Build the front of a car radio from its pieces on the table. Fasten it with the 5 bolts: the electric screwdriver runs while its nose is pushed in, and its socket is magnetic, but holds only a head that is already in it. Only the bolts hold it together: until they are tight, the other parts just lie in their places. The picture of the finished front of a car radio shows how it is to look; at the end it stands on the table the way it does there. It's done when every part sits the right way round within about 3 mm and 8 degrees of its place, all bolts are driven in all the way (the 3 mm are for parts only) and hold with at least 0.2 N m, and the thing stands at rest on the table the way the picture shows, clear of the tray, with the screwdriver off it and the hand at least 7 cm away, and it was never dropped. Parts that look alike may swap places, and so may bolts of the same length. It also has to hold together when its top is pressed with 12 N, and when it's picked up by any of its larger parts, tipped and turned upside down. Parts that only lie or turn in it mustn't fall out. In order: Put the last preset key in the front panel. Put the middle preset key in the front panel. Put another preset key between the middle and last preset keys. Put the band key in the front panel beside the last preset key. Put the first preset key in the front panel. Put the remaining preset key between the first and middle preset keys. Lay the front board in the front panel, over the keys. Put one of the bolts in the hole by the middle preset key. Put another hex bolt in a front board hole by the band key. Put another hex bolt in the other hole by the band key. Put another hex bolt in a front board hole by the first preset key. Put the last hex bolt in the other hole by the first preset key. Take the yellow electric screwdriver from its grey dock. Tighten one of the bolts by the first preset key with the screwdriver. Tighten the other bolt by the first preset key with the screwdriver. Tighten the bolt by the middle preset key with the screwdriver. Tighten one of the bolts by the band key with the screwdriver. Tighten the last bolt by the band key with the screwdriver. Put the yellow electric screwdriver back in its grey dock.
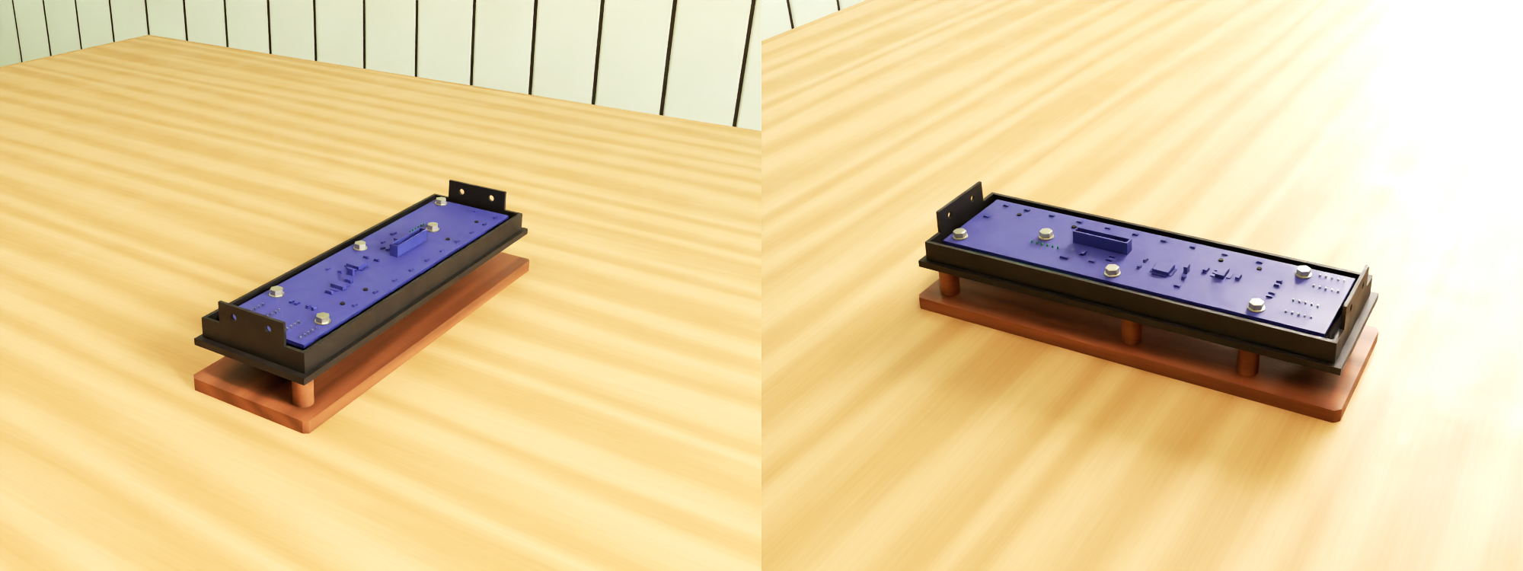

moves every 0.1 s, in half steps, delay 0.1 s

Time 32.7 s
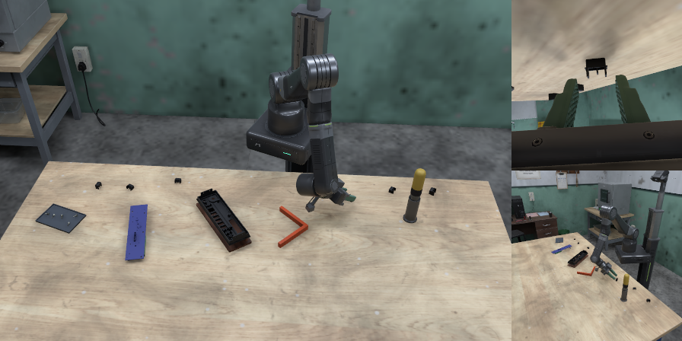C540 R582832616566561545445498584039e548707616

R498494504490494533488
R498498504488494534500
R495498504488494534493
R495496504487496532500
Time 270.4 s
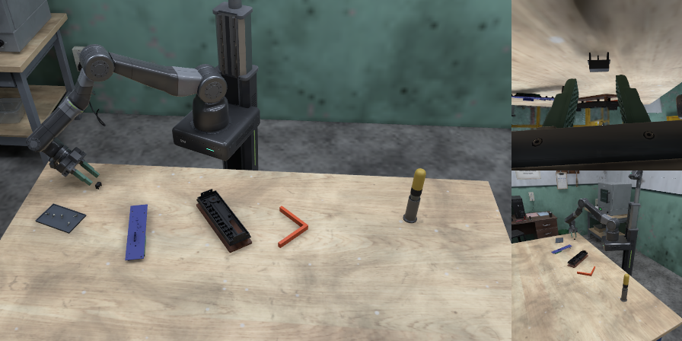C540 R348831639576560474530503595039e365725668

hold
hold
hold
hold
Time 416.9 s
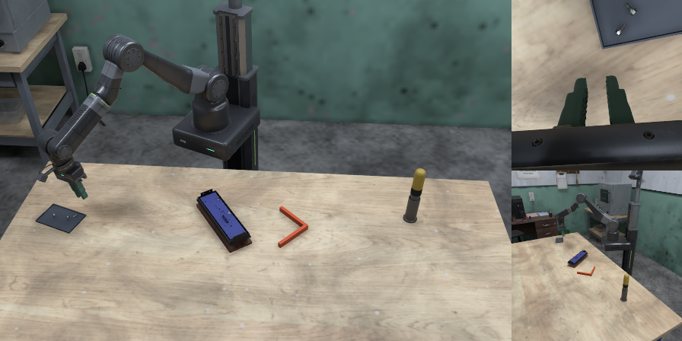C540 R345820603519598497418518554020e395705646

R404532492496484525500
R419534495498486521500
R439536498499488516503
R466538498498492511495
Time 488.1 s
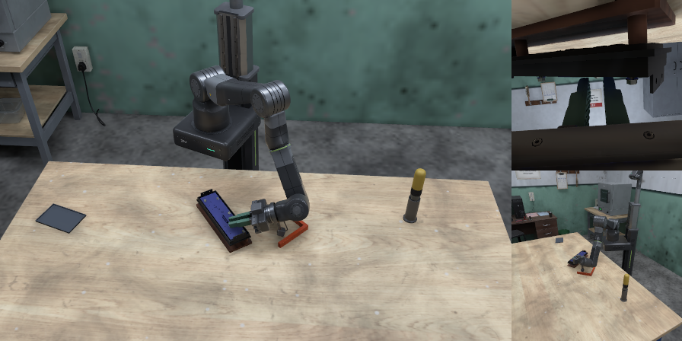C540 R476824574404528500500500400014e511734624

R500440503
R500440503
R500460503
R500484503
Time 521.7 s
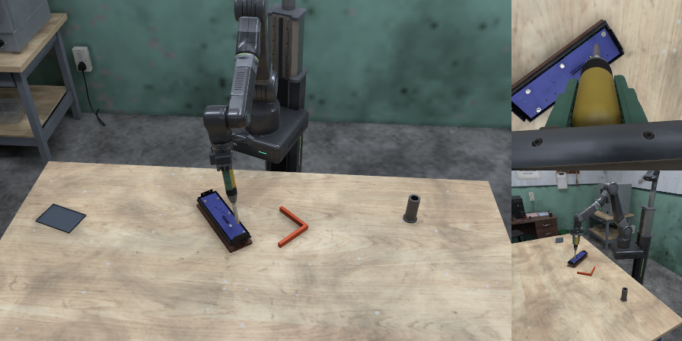C540 R478789579510598481502481402036e498673658

R507494482522500513500
R504496489514500509500
R501496494
R500496500501500502500
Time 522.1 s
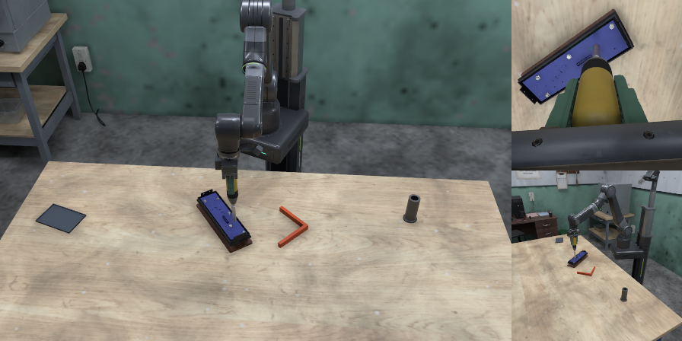C540 R479788575499600499503499400035e501677649

hold
hold
hold
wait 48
R498498501502500499500
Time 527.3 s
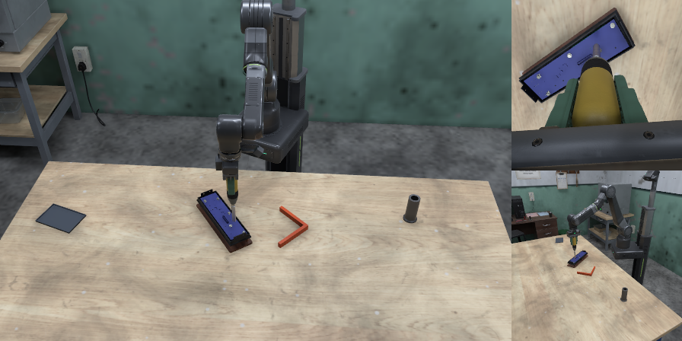C540 R480788575498600500503500400036e502677649

R493498498502500496500
R487500492507500492500
R476500485512500489500
R469506478515500484500
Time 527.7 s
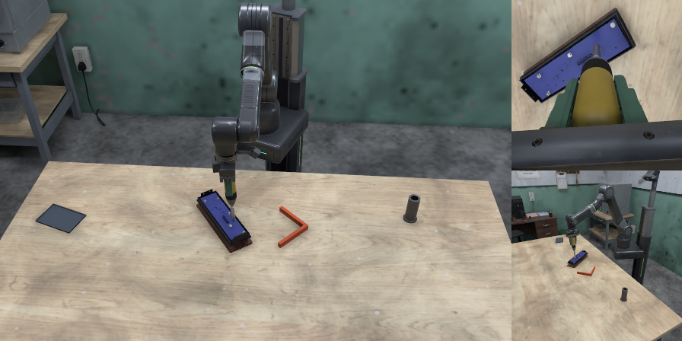C540 R478788573502600504503504400036e500679646

R462510473519500478500
R461512471520500477500
R464514475520500480500
R472508479515500484500
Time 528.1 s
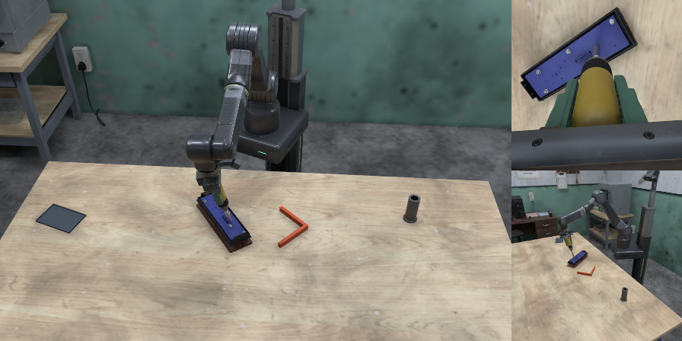C540 R470791567518597519505518402036e492689634

R483506488510500490500
R491500494505500494500
hold
hold
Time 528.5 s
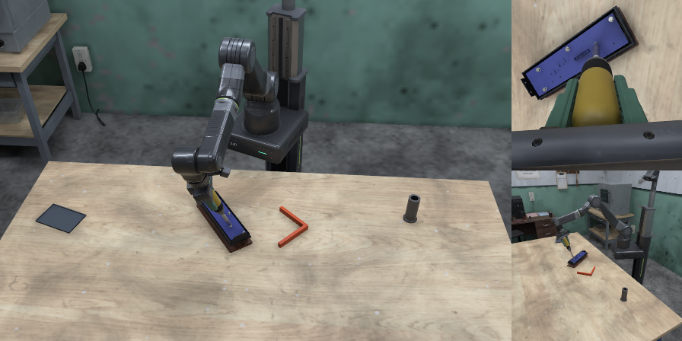C540 R466793564525594525506524403036e487697626

hold
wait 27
R500498503
R500500503
R501502504
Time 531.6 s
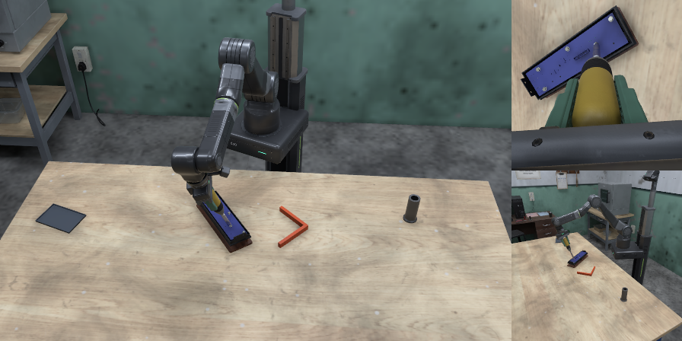C540 R466793564525594525506524403036e486697626

R502502503
R502502503
R502502503
hold
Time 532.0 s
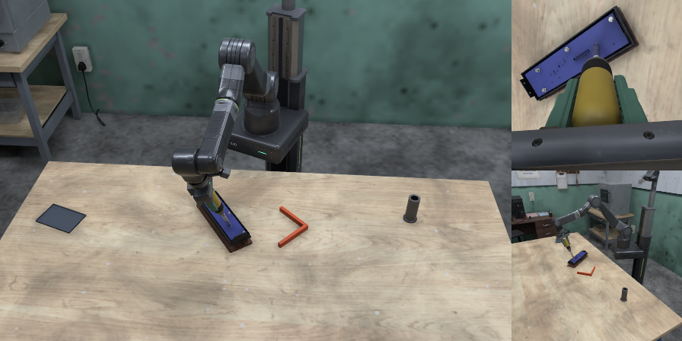C540 R467794564525594525506524403036e487697626

R501498504
R501500504
hold
R501500502
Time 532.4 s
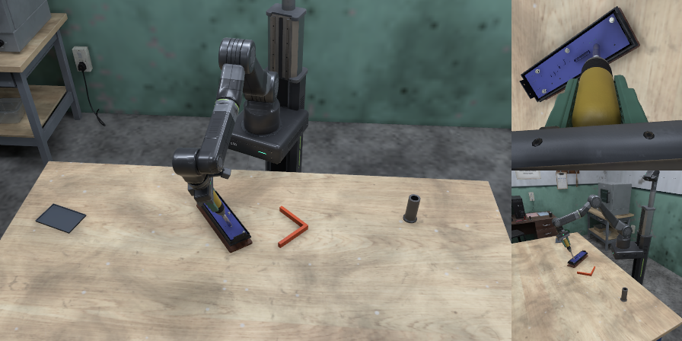C540 R467795565525594525506524403036e487697626

hold
R500498503
R500498503
R500500503
R500500503
hold
R504500505498500504500
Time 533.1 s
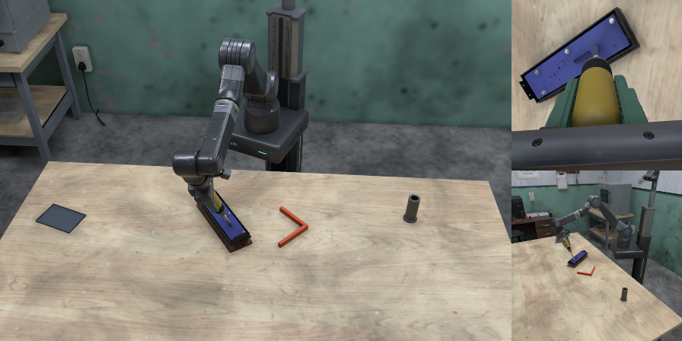C540 R467795565525593525506524403036e487698626

R508496511494500509500
R515494516490500513500
R518490521485500516500
R521490524483498518500
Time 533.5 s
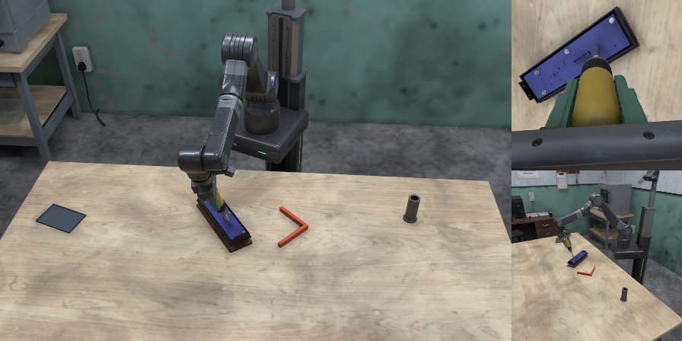C540 R469794566520596521505521402036e489693629

R522490526483498518500
R522492526485500516500
R522494526486500515500
R520496523488500514500
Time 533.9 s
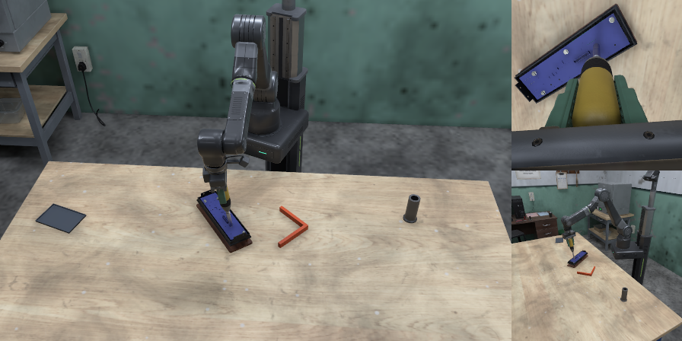C540 R474793571507599508503507400036e496683640

R513498518493500510500
R507498510496500505500
R502498506
hold
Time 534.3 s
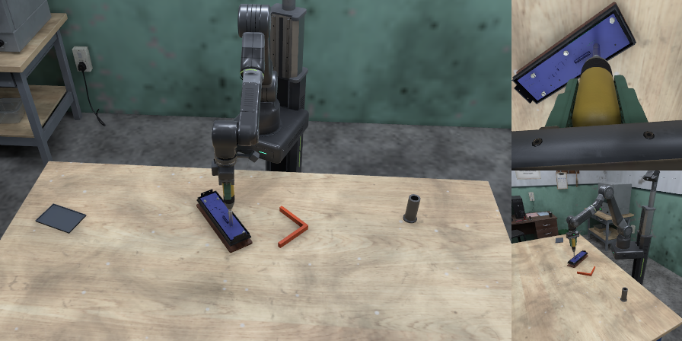C540 R477792574499600500503500400036e500679646

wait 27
R501500504
R500502503
R500504503
hold
R501504504
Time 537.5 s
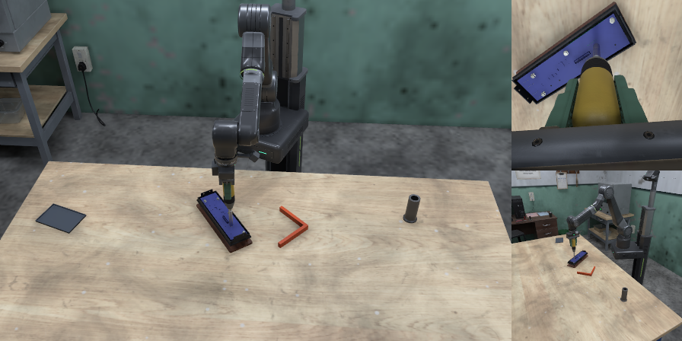C540 R477793574499600500503500400036e500679646

R501506504
hold
R500506503
hold
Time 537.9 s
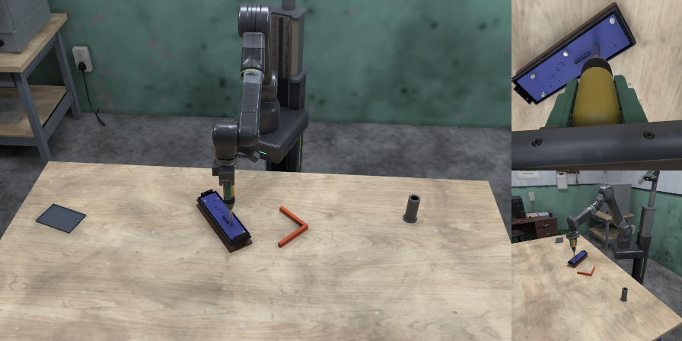C540 R477793574499600499503499400036e500679646

hold
hold
hold
hold
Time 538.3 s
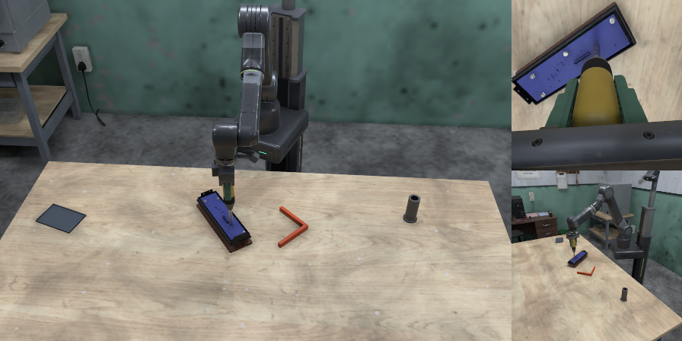C540 R477793574499600500503500400036e500679645

R500506503
hold
hold
hold
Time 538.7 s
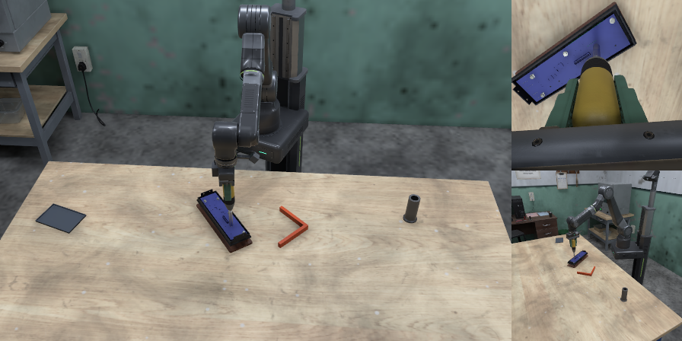C540 R477794574499600500503500400036e500679645

hold
hold
R500506503
hold
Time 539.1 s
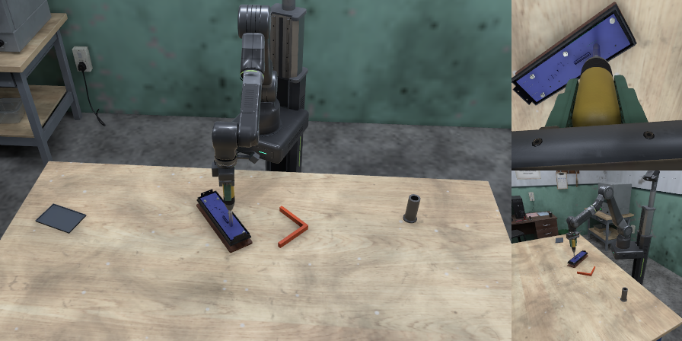C540 R477794574499600500503500400036e500679645

hold
hold
R501506502
hold
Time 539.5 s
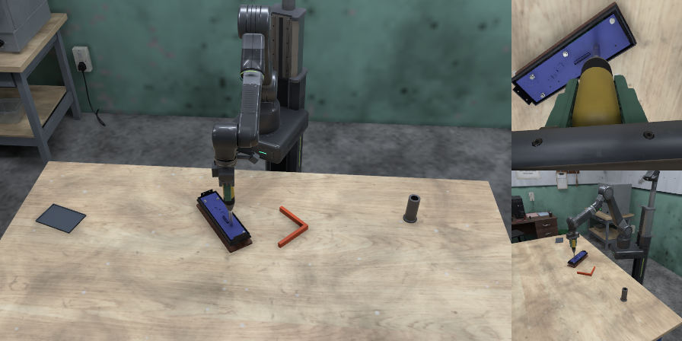C540 R477794574499600500503500400036e500679645

hold
hold
R500506503
hold
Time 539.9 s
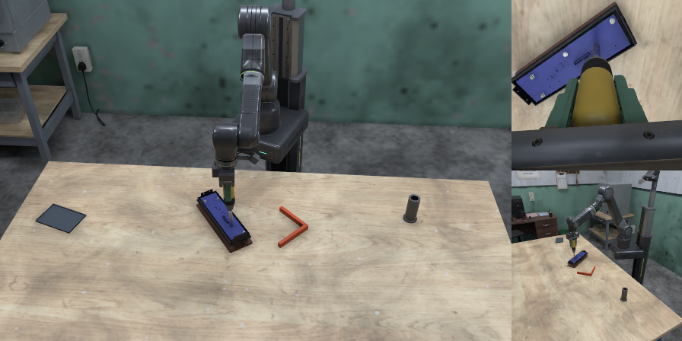C540 R477794574499600500503500400036e500680645

R500506503
hold
hold
hold
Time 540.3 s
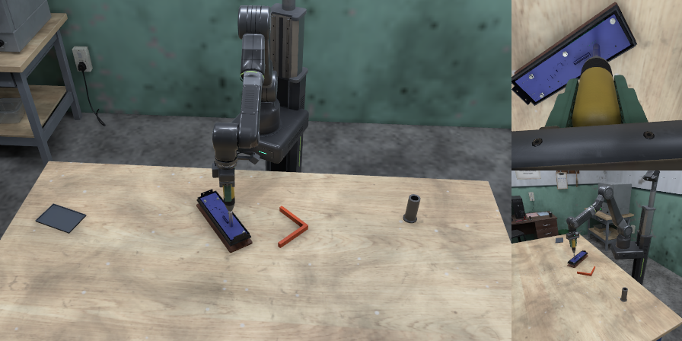C540 R477794574499600500504500400036e500680645

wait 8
R500504503
R498500504
R496498508496500498500
R492496516492500496500
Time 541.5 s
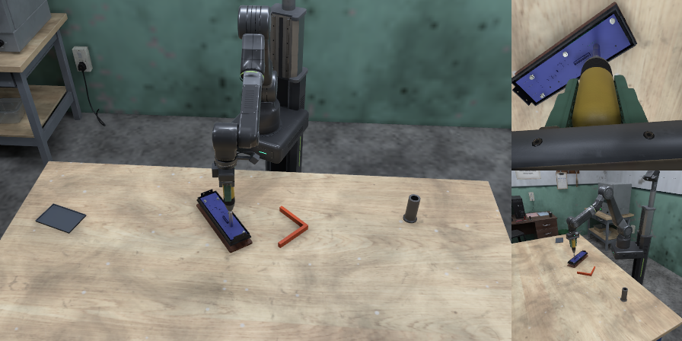C540 R477794574499600500503500400036e500680645

R484498529482500489500
R479502538474500485500
R478506544470500483500
R478510544470502483500
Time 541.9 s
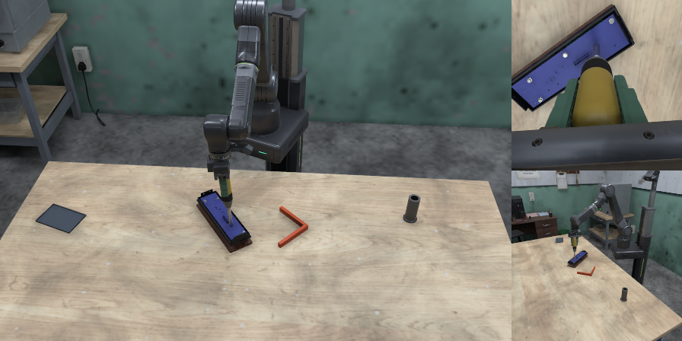C540 R474794579508599486503485401036e497675653

R478514544470502483500
R479516538472500483500
R483512530479500488500
R487506522486500495500
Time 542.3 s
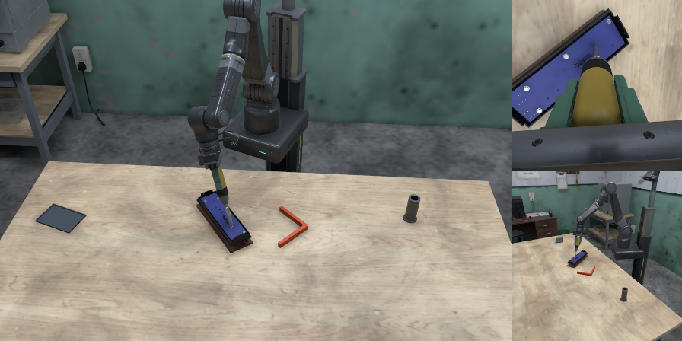C540 R469797588522590461498461408036e489672661

R494498515493500498500
R499492508
R500492503500500500500
hold
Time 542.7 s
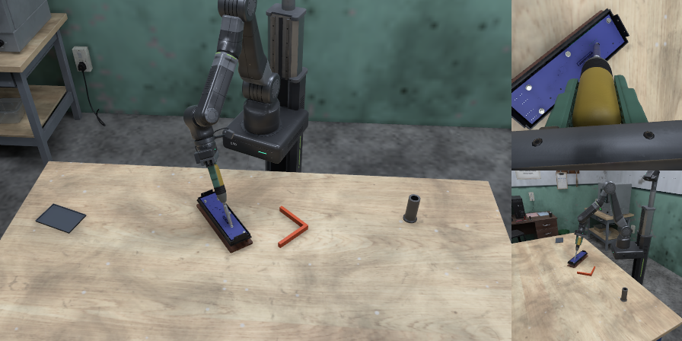C540 R467797591525586456496455411036e487672663

hold
hold
hold
hold
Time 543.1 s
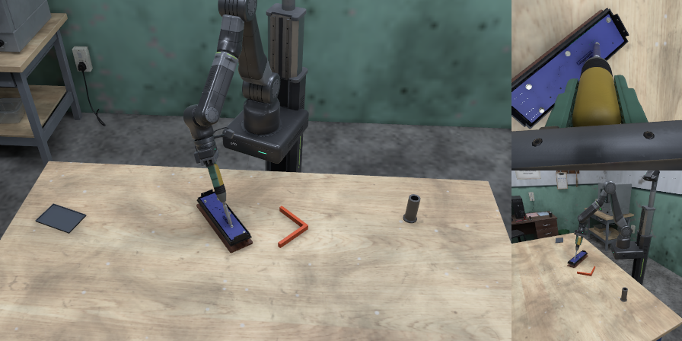C540 R467797591524586456496455411036e487672663

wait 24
R501492504
R502484509
R504474509502500503500
R509468508510500507500
R516472505520500510500
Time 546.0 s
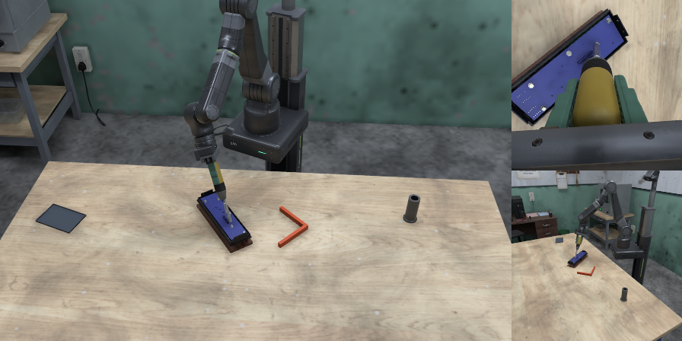C540 R467794592523587457497456410036e489670665

R522474499526500515500
R525478494530500517500
R526486491532500519500
R526492491532500519500
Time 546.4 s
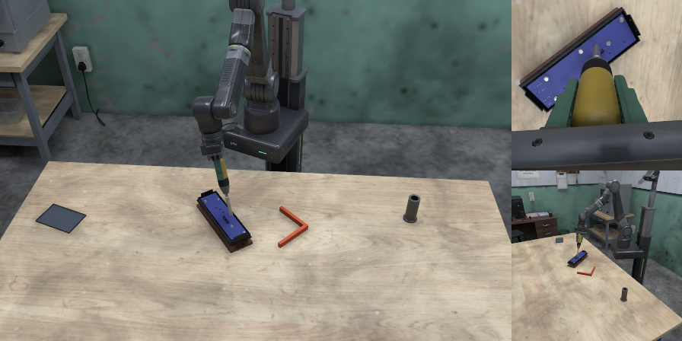C540 R472789592514596475501475403036e495669666

R526492491530500517500
R521492494524500515500
R513494498516500511500
R507496500508500504500
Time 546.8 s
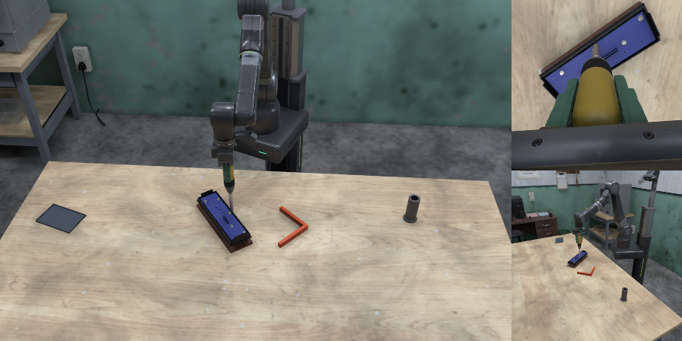C540 R477788590500600497503497400036e500671660

hold
R500496503500500500500
hold
hold
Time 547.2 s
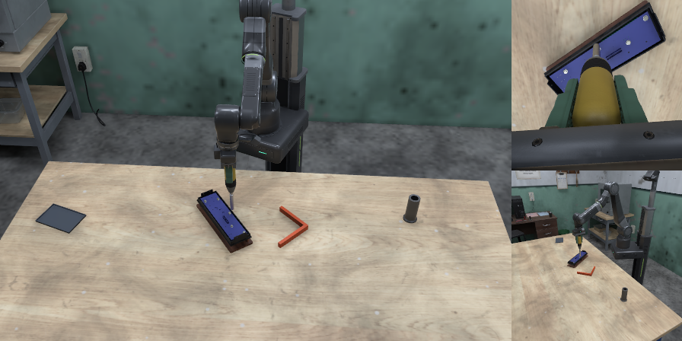C540 R477788589498600501503501400036e501672658

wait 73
R498498501
R496498501
R493500500
R493502500
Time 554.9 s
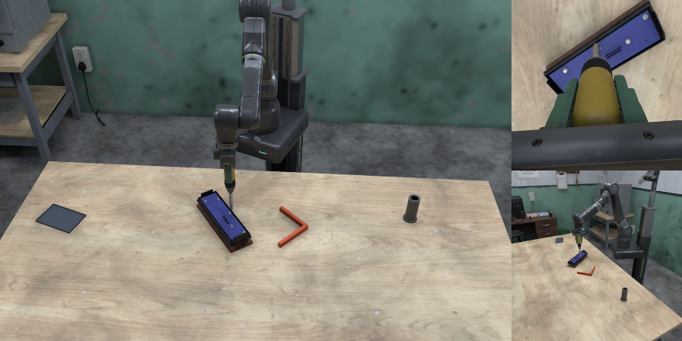C540 R477788589498600501503501400036e501672658

R492502499
R493504500
R494506502
R497506502
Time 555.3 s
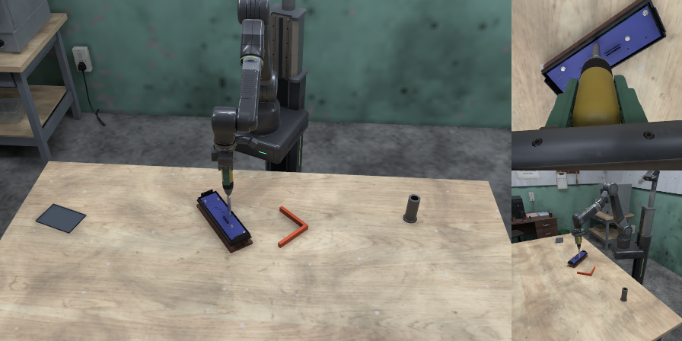C540 R475790589498600501503501400036e500673657

R500504503
R502502503
R501502502
R501502502
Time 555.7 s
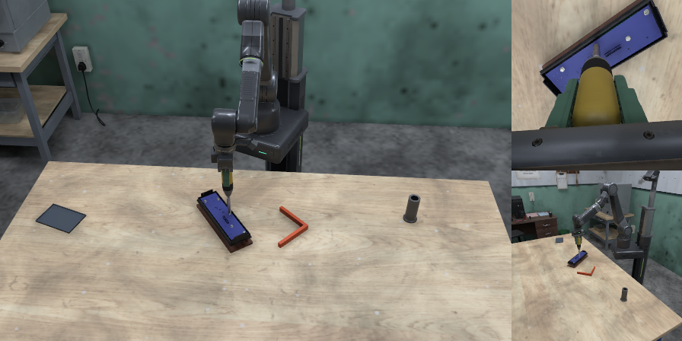C540 R475791589498600501503501400036e500673656

R500502503
R501502502
R500502503
hold
R498504501
